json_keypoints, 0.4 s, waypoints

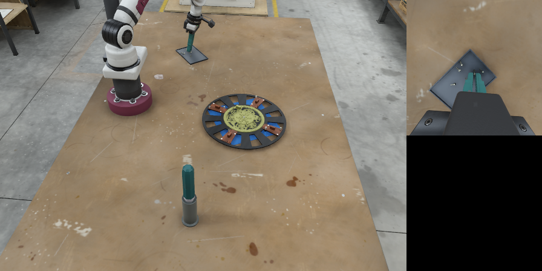R 180 419 778, -18 4 -98, 22 98 0, 6. Camera 385 -996 1563, -7 72 -69, 100 10 0
{"arm": {"points": [201.2, 414.3, 895.8, 176.9, 405.9, 777.9, 182.6, 431.1, 777.8]}}

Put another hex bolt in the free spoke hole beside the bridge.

{"arm": {"points": [222.1, 398.4, 920.5, 190.5, 395.4, 804.3, 199.1, 413.9, 803.3]}}
